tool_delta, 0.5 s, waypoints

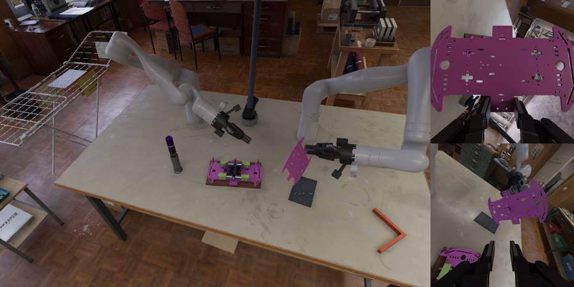R 69 689 732, 78 48 -40, -11 -53 -84, 26. L 317 704 661, -87 22 45, -38 -86 -33, 37. Camera 1712, -6 69 72, 100 8 0

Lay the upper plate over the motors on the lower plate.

R512498516486506479500 L493513530485501496490
